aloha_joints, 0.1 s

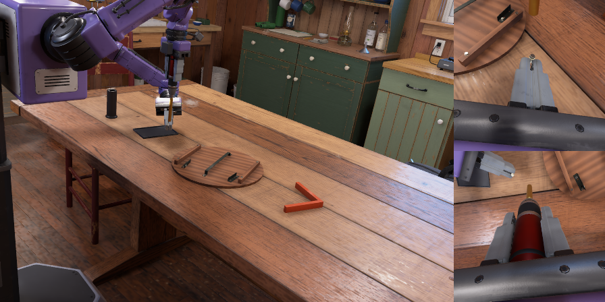R joints 129 20 54 100 -31 -81 -104, 474 -58 267, 0 0 -100, 14 -99 0, 31. L joints 74 15 68 48 10 -89 83, 503 -9 72, -47 -77 -44, -82 56 -11, 2. Torso joints 763. Base. Camera -372 -1288 639, 62 68 -38, 76 -63 12
[1.285, 0.256, 1.195, 0.831, 0.169, -1.553, 1.450, 0.02, 2.258, 0.347, 0.950, 1.737, -0.539, -1.422, -1.814, 0.33, 0.763, 0.000, 0.000, 0.000]

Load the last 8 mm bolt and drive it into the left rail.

[1.275, 0.245, 1.199, 0.855, 0.236, -1.548, 1.551, 0.04, 2.261, 0.347, 0.951, 1.739, -0.539, -1.423, -1.813, 0.00, 0.763, 0.000, 0.000, 0.000]
